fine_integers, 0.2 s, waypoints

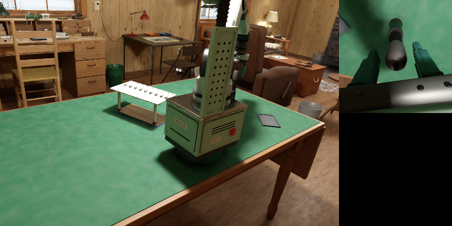R 263 -517 970, 0 0 -100, 88 47 0, 60. Camera -661 738 1392, 69 -58 -42, -61 -79 8
26303,-51686,97026,-16140,-26937,-24,5981

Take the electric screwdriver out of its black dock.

26303,-51685,94026,-16147,-26945,5,5981
